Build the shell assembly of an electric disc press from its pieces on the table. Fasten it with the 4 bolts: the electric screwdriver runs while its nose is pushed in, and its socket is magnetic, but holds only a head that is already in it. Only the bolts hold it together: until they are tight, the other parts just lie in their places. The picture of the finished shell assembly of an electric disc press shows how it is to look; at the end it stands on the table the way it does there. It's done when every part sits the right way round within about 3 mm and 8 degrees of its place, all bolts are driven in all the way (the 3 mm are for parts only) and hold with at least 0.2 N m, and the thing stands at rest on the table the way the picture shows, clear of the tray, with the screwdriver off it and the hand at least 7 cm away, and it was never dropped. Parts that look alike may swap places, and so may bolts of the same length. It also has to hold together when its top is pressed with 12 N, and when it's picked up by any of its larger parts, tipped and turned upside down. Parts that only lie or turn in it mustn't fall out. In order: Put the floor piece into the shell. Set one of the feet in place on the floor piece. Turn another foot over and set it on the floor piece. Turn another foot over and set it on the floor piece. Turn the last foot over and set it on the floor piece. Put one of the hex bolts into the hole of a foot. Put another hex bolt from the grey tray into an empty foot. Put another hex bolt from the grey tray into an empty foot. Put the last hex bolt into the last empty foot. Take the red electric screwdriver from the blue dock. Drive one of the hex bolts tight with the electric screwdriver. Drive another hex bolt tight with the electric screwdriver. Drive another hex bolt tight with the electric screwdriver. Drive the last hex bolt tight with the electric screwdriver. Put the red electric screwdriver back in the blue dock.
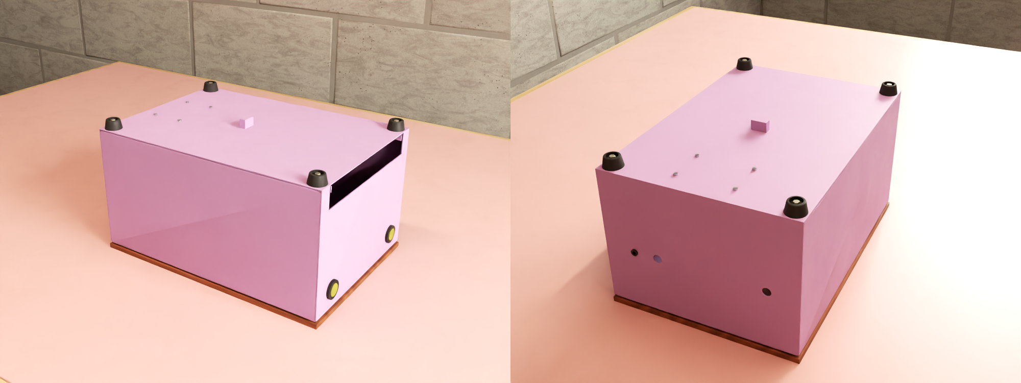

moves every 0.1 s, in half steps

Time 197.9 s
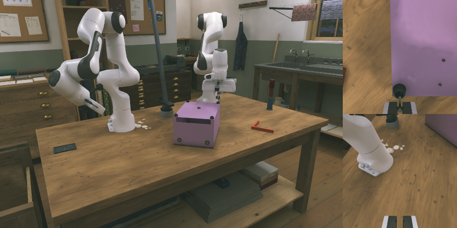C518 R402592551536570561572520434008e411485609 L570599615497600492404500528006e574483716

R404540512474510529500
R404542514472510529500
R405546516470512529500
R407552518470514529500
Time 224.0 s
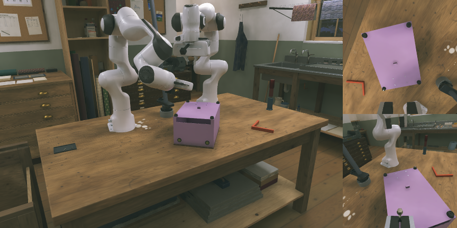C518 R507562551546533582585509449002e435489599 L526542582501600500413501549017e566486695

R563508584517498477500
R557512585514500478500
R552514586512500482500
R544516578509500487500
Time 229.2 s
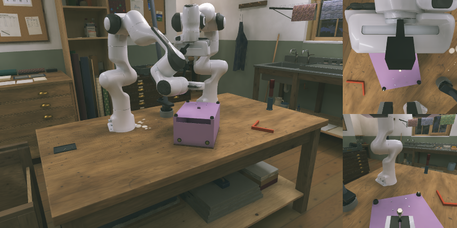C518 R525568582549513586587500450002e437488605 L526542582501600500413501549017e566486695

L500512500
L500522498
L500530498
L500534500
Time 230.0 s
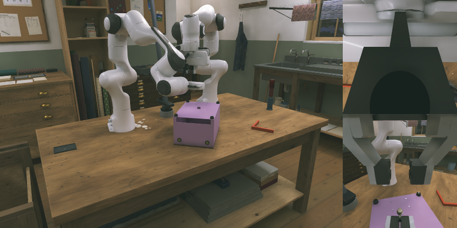C518 R525568582549513586587500450002e437488605 L525555581501600500413501549017e566487693

L500536500
L500534500
L500532500
L500528502
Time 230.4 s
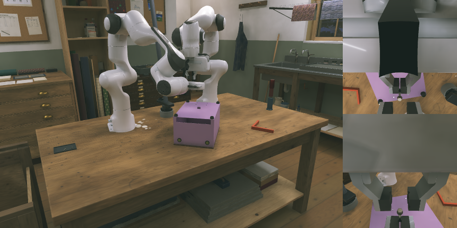C518 R525568582549513586587500450002e437488605 L525562581501600500413501549017e566487692

L500518500
L498510500
L500508500
L500506500
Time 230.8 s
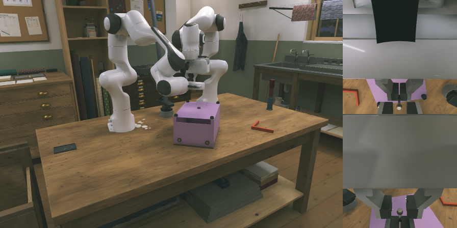C518 R525568582549513586587500450002e437488605 L525564581501600500413501549017e565487692

hold
hold
L500500500500500500483
hold
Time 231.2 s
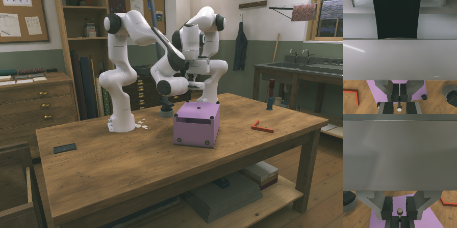C518 R525568582549513586587500450002e437488605 L525565581501600500413501549009e565487692

hold
hold
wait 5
R502500500500500500515
R502500500500500500511
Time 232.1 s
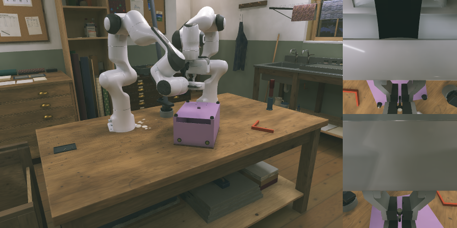C518 R525568582549513586587500450012e437488605 L525565581501600500413501549006e565487692

hold
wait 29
R498498498
R495498493
R491498484
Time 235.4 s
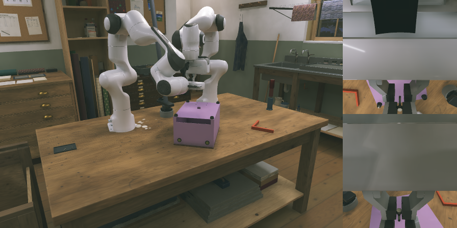C518 R525568581549513586587500451013e437488605 L525565581501600500413501549006e565487692

R481498472
R467498459 L500502502
R453500450 L500504508500496500500
R439502445500500500503 L500508520498488500500
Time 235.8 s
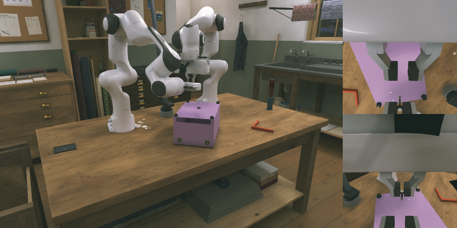C518 R520567575549513586587500450013e436488603 L525565582501600500413501549006e565487692

R426506442 L500512533498480500500
R417508445 L497520546498472500500
R410512450500498500495 L498526563496464499500
R405514455 L497530575496460499500
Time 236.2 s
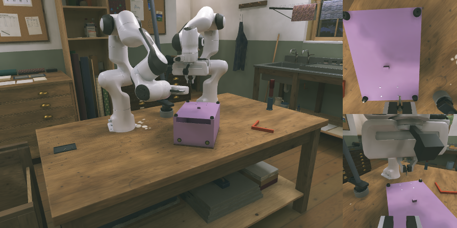C518 R501569562549514586587500450011e434489598 L525570592501600498404502529006e566485700

R404516461e496508479 L500534582496456499500
R403516464502500500500 L500540584496456499500
R404518469502500502500 L497544585496456501500
R400520472500500508500 L498548583498458502500
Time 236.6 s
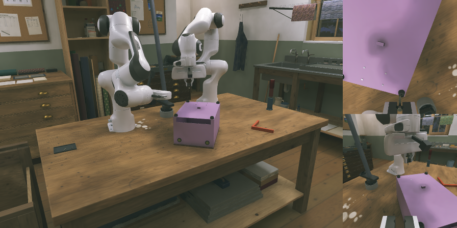C518 R480572554550514586586500450011e432491594 L525578609502600495400502495006e568483714

R398520478499500514500 L499552577498458502500
R396520481498502522500 L499556569496460499500
R395522485498506532500 L499558559496466499500e504500519
R394524487498508542500 L499556547498474502500
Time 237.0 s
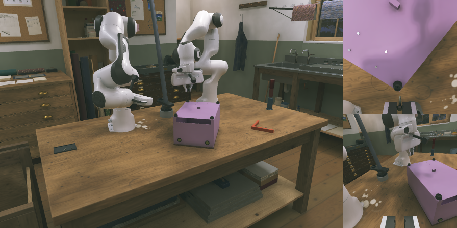C518 R461576550549520585585510448011e427490593 L524588623504600492405501469006e569483722

R394526489496512552500 L498550530500484502500
R394528491493516558500 L498540518500492500500
R393528495492520560500 L498526508500496500500
R394532497492522560500 L500514502
